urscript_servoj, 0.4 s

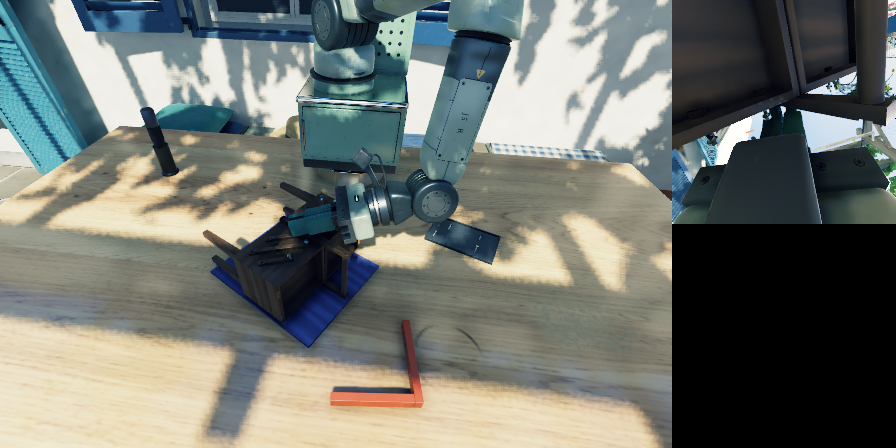R joints -39 64 -16 109 -64 66 -12, 425 -54 145, 19 -95 -25, 98 18 3, 6. Camera 816 61 502, -74 -9 -66, -14 99 1
servoj([-0.6773, 1.1167, -0.2708, 1.9006, -1.1091, 1.1505, -0.2059])
rq_move(239)

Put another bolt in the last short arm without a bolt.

rq_move(198)
